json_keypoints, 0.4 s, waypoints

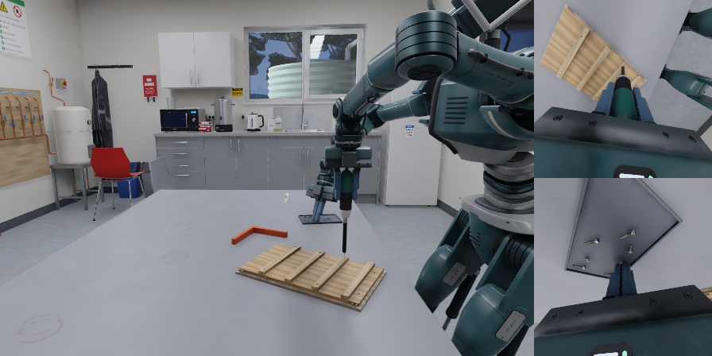R 437 -275 18, 27 35 -90, -80 60 0, 2. L 390 87 194, 0 -1 -100, -100 1 0, 30. Base. Camera 529 948 404, 7 -98 -19, -100 -7 -1
{"right": {"points": [405.0, -317.6, 125.9, 445.5, -281.8, 18.2, 428.2, -268.9, 18.1]}, "left": {"points": [390.5, 87.8, 314.3, 364.8, 87.1, 194.4, 415.2, 86.6, 194.2]}, "base": [0.0, 0.0, 0.000]}

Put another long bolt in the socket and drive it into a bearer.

{"right": {"points": [405.2, -317.7, 124.9, 445.0, -281.4, 17.1, 429.0, -269.5, 17.1]}, "left": {"points": [389.5, 86.7, 311.1, 378.9, 86.3, 191.1, 398.9, 86.1, 191.0]}}
